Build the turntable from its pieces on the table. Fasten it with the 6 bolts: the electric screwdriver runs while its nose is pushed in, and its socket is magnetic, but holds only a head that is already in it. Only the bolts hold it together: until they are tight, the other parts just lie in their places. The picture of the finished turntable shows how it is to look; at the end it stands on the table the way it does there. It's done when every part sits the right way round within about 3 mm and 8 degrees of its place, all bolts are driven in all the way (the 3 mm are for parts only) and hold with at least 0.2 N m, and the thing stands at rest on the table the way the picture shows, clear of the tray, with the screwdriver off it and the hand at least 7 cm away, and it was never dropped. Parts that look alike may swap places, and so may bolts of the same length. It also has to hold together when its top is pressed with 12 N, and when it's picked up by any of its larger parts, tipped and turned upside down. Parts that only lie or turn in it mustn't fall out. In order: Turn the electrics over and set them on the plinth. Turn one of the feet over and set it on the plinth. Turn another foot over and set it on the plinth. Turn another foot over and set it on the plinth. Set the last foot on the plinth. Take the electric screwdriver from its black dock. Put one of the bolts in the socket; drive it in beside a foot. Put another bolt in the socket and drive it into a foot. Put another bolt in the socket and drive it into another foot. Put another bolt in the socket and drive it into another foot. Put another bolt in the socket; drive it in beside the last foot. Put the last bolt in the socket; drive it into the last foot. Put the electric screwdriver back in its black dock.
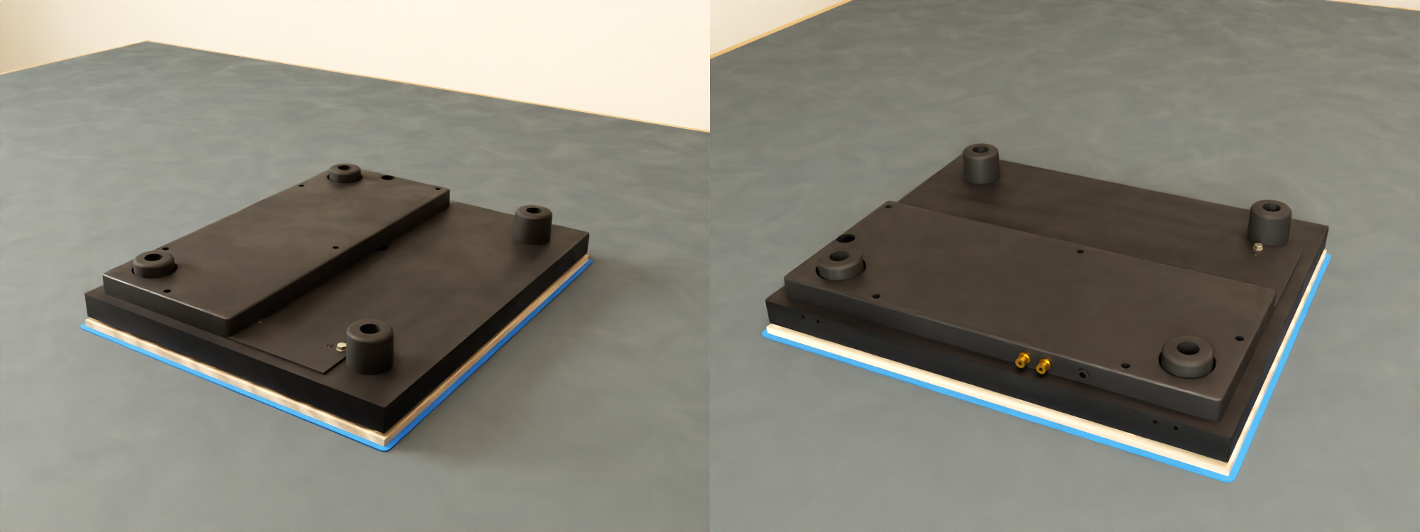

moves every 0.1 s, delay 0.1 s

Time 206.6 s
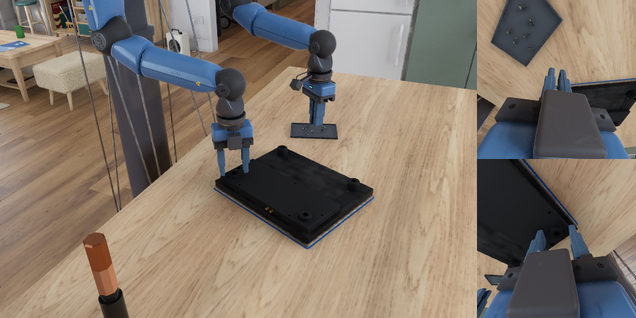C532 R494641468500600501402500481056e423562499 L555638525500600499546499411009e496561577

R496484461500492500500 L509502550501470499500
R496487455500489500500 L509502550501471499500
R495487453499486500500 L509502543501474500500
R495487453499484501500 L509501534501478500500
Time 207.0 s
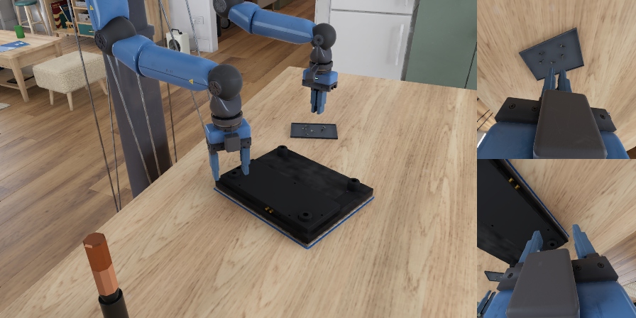C532 R492635452500600501405501470062e427562496 L560639548500600499580500440009e490562584

R496487452500482501500 L507501526501484500500
R496486451500481500500 L504501518500489500500
R493484450499480500500 L502501509500493499500
R491483450499480500500 L500500503
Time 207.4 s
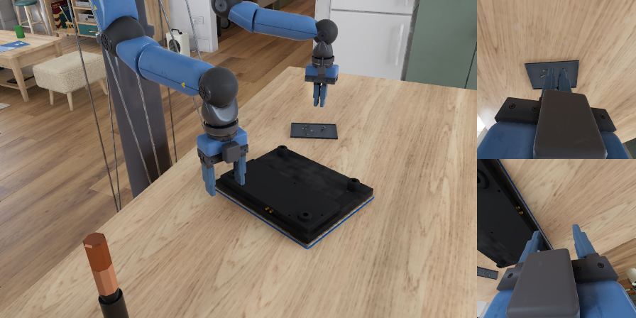C532 R490629431500600501416501446062e434560487 L563639560499600499593500463009e489562586

R490482450499481500500
R489482451500482500500
R487483454500484501500
R485483456499485501500
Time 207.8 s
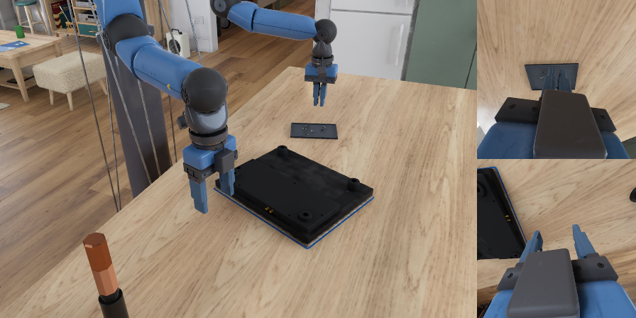C532 R485621409500600501435501424062e440556474 L563639560500600499594500465009e489562586

R483482458499487500500
R480481459500489500500
R476482460500491500500
R473483462499493500500 L500500500
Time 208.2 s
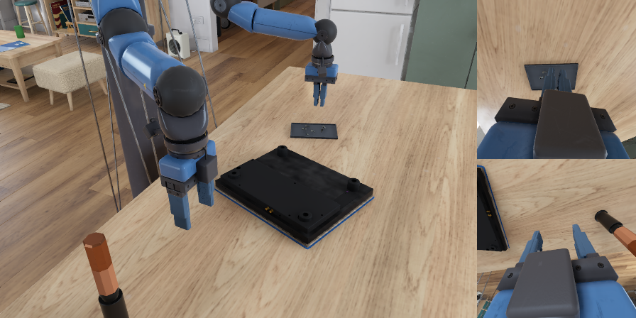C532 R477613390500600501452500412062e441551460 L563640560500600499594500465009e489562586

R470482466499494500500
R467481469500495500500
R466481471500496500500
R468482472499496501500
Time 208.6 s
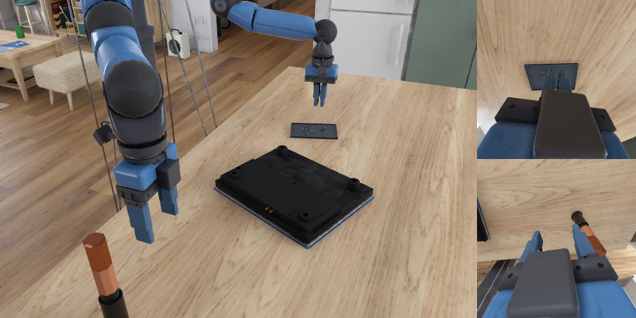C532 R464606374500600500461500408062e438545450 L563640560500600499594500465009e489562586

R472484477
R477488482500499500500
R485492487500499500500
R491495492500499500500
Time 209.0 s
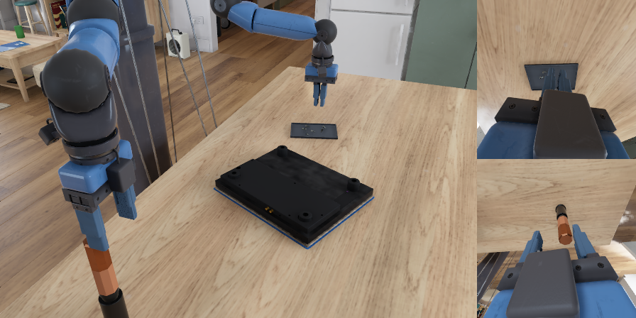C532 R451599364500600500465500406062e434540442 L563640560500600499594500465009e489562586

R496497497
hold
hold
hold
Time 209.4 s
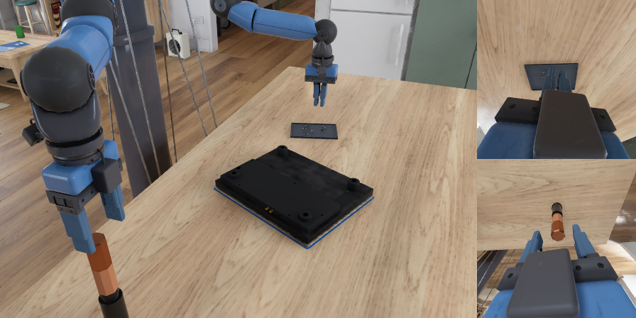C532 R449597362500600500466500406062e433539440 L563640560500600499594500465009e489562586

hold
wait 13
R499500500500499500500
R497502500500498500500
R494505502500497500500
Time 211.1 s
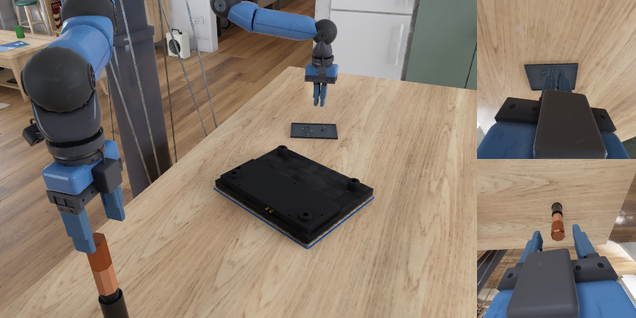C532 R449598362500600500467500406062e433539440 L563640560500600499594500465009e489562586

R491510503500497500500
R491516503500497500500
R494522502500497500500
R497527501
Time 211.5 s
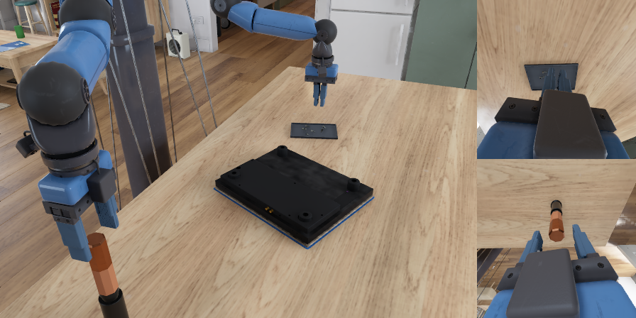C532 R445603363500600500471500404062e432540441 L563640560500600499594500465009e489562586

R500530499
R501529499
R500524500
R499516501
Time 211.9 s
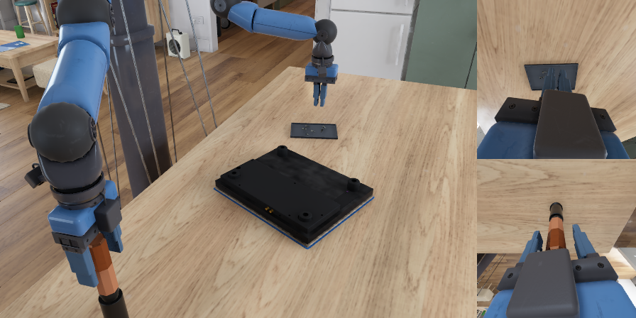C532 R445616363500600501472500404062e432538439 L563640560500600499594500465009e489562586

R500507501
R500503501499500500460
R500502501500500500460
R500501501500500500460
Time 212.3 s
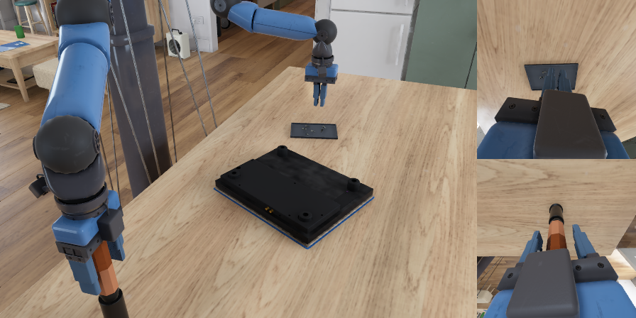C532 R445620363500600500472500404062e432537439 L563640560500600499594500465009e489562586

R500500500500500500460
R500500500500500500460
R500499500500500500468
hold
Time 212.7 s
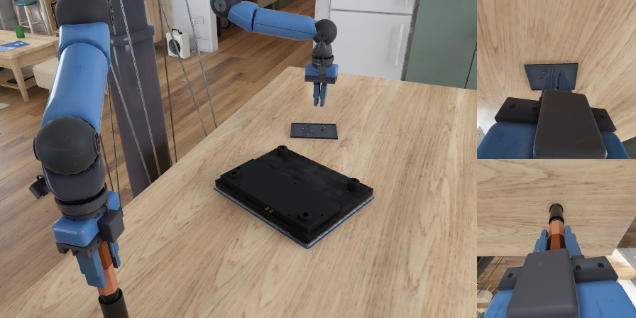C532 R445620363500600500472500404031e432537438 L563640560500600499594500465009e489562586

hold
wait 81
R500497501 L499501500500504500500
R500494501 L498502500500509501500
R499487501 L498502500500516501500
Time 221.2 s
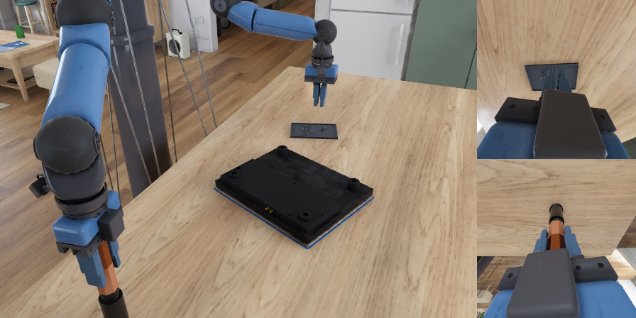C532 R445620363500600500472500404031e432538439 L563640560500600500592500461009e489562586

R499478500 L499502499500523500500
R499472500 L498504498500531500500
R500468500 L497506497500537500500
R500466500 L496508495500541501500
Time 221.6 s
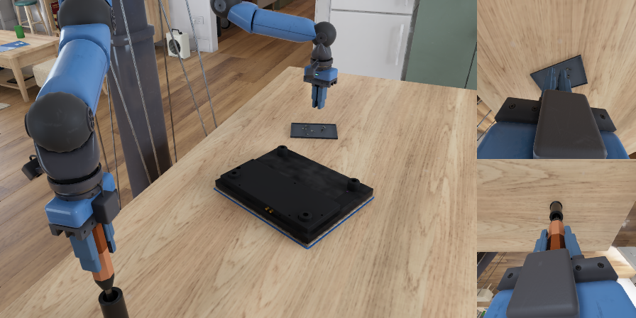C532 R445610363500600500472500404031e432540441 L562641559500600500570500428009e489562586

R500467500 L494510493500543501500
R501473501 L494511491500539500500
R502479502 L493512491500533500500
R507487504500500499500 L493511492500526501500
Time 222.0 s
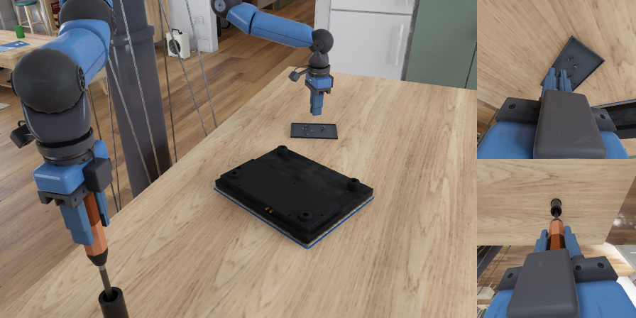C532 R445597363500600500472500404031e431541442 L560646556500600500517500401009e489562586

R514494506500500498500 L494509493500519501500
R522499510501500498500 L495506496500511500500
R528502514501500497500 L497502499500504500500
R536503519501500496500 L498500500500501500500
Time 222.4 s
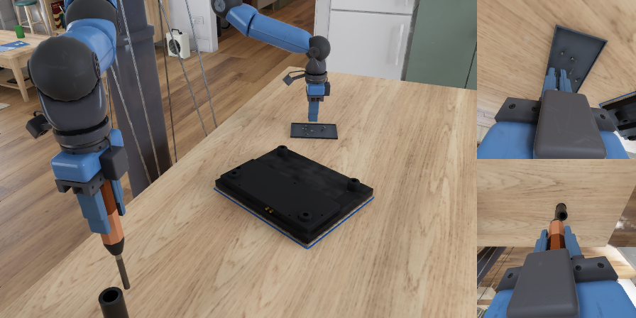C532 R453596367502600501472501404031e433542444 L557650553500600501492501400009e490562585

R542503523501500496500
R545503524501499496500 L500500501
R546505523501499495500 L500500501499500500500
R543505524502500495500
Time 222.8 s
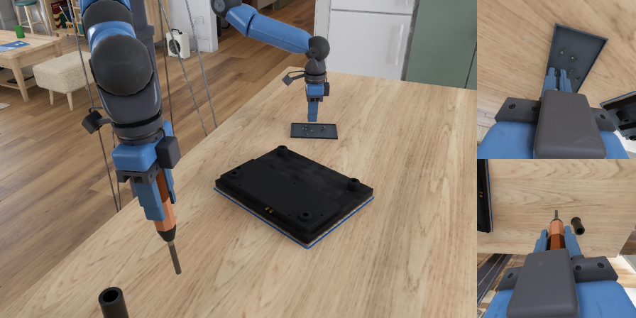C532 R471598376509600502473504404031e439545449 L557650553500600500492500400009e489562585

R541502525503500495500
R540501527503500495500
R541502529503500496500
R542502531503500496500
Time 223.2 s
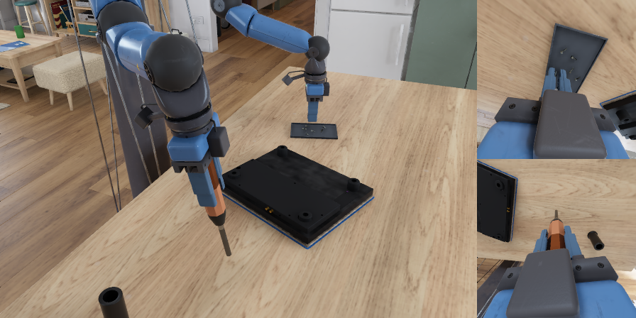C532 R490600387516599506473510404031e444547454 L557650553500600500491500400009e489562586

R540501532504500496500
R538500535504500496500
R537499537504500496500
R537499539505500496500
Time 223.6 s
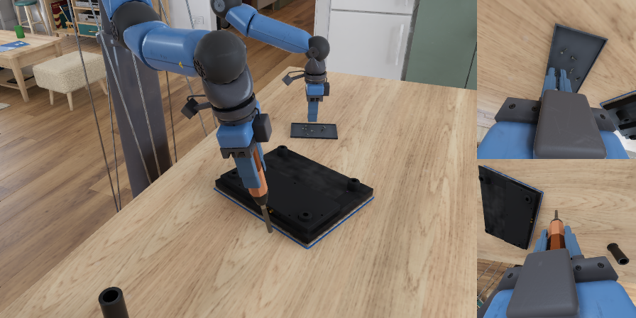C532 R508601402521597511474516405031e449548460 L557650553500600500492500400009e489562585

R537500539505500496500
R535500538505500497500
R533499538506500497500
R533498540506501497500
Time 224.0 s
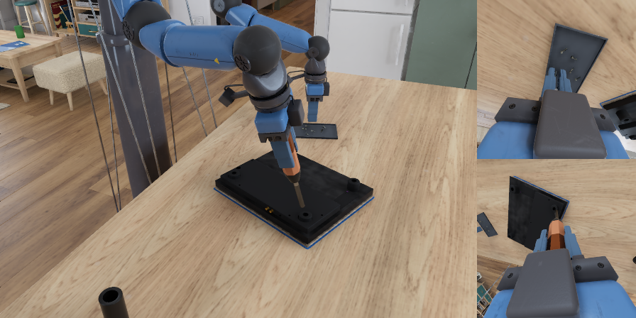C532 R525602419526595518475525407031e454549465 L557650553500600500492500400009e489562585

R533497541506501498500
R531496541507500498500
R530495540507500499500
R528496541507501499500
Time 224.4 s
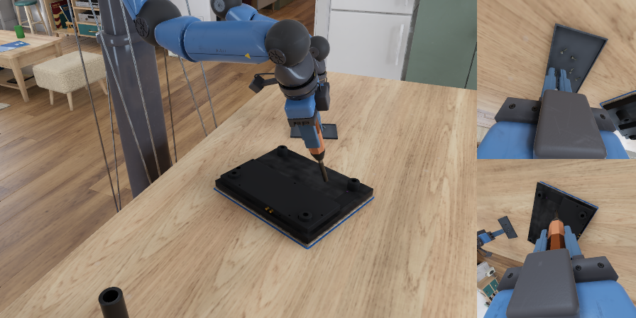C532 R539601436529592527475535410031e459548470 L557650553500600500492500400009e489562585

R526497543507501499500
R523498545508501500500
R521497547508501500500
R520495547508501500500
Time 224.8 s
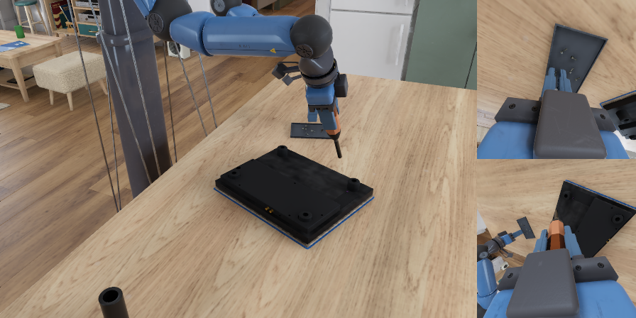C532 R551601456529588537473545415031e464547474 L557650553500600500492500400009e489562585

R519494546508501501500
R517495547508501502500
R514497548508501503500 L500500500
R512499546508502503500
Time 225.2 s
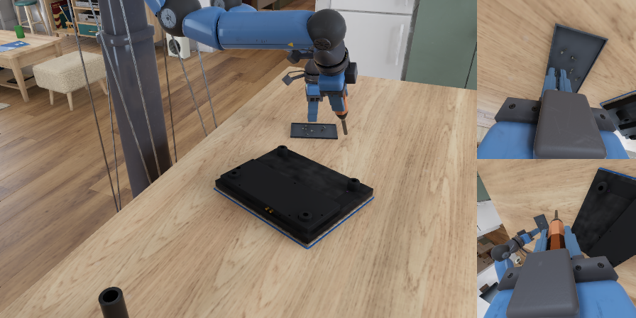C532 R559599477528584547471554421031e468546479 L557650553500600500492500400009e489562585

R511500541507502502500
R508501534506501502500
R506501526504501502500
R504501517503500501500
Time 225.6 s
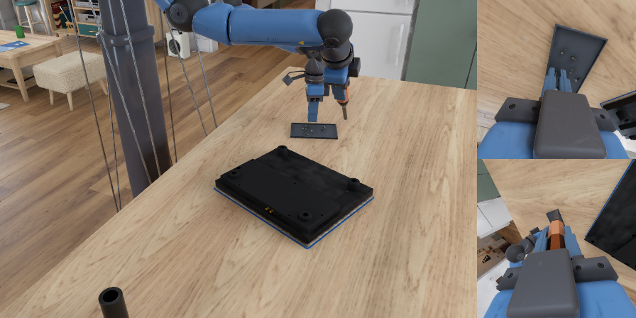C532 R564600494526580554467560427031e472545484 L557650553500600500492500400009e489562585

R502501509
R500501504
hold
hold
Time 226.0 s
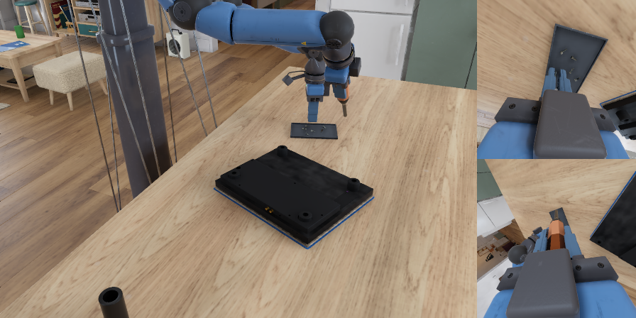C532 R565601498525579555466561428031e473545486 L557650553500600500492500400009e489562585

hold
hold
hold
hold
R500498500
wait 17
L499501500500501500500
L498504499500502500500
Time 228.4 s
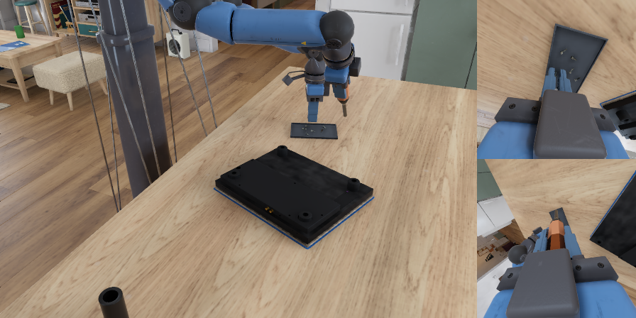C532 R565601498525579555467561428031e473545486 L557650553500600500491500400009e489562585

L498507499500503500500
L498509500500504500500
L498509500
L498508500
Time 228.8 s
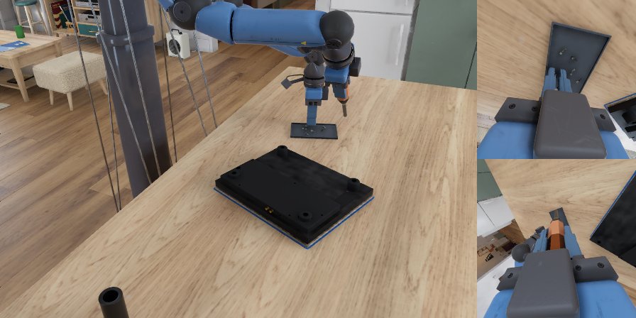C532 R565601498525579555467561428031e473545486 L556653553499600500487500401009e490562585

L499506500
L500504500
L499503500
hold
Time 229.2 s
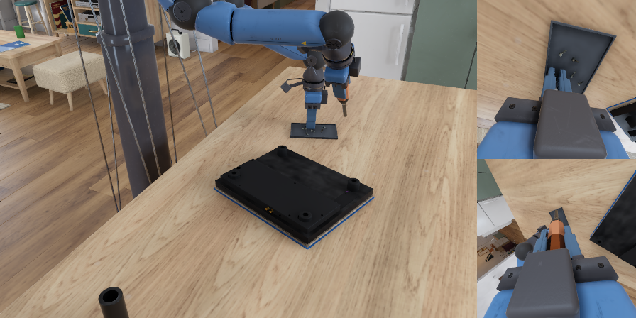C532 R565601498525579555467561428031e473545486 L556656553499600500487500401009e491562585

L500500500
L500500500500500500490
hold
hold
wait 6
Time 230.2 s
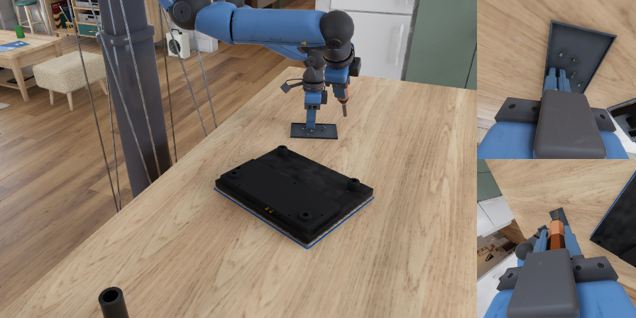C532 R565601498525579555467561428031e473545486 L556656553500600500487500401006e491562584

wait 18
L500500500500500500514
L500500500500500500504
hold
hold
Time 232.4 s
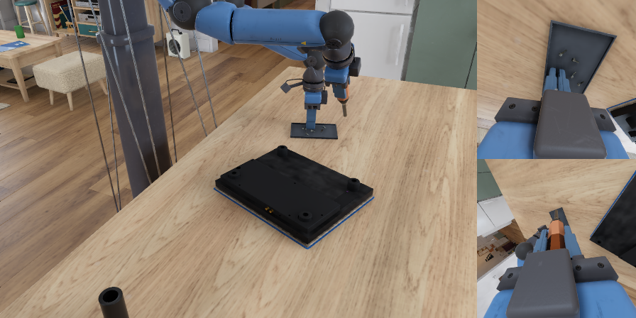C532 R565601498525579555467561428031e473545486 L556656553500600500487500401008e491562584

hold
L500499501
L500497501
L501493501
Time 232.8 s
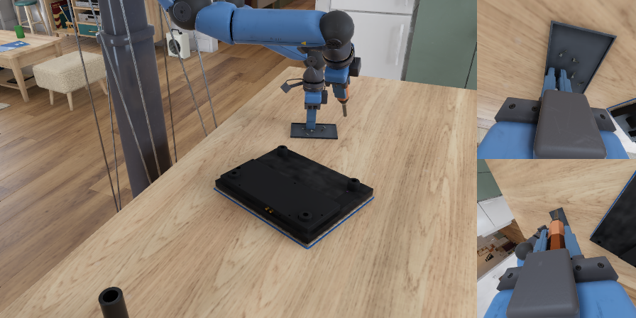C532 R565601498525579555467561428031e473545486 L556656553500600500487500401010e491562584

L501489500
L500488500
L500490500
L500493500
